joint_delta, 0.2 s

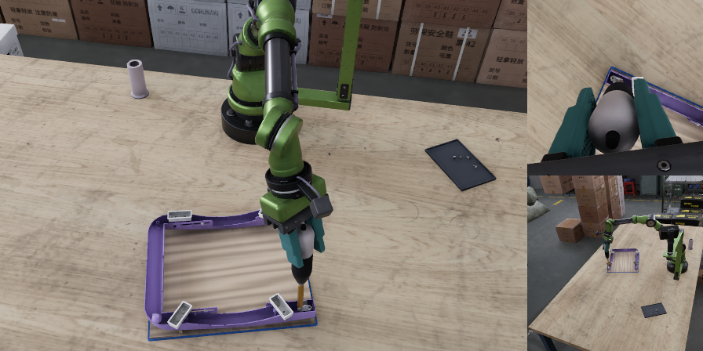R joints -23 38 -14 61 -1 80 114, 546 193 216, 19 25 -95, 77 -64 -1, 36. Camera 1114 230 961, -69 -13 -71, -18 98 0

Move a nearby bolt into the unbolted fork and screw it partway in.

R500499500504501497500464
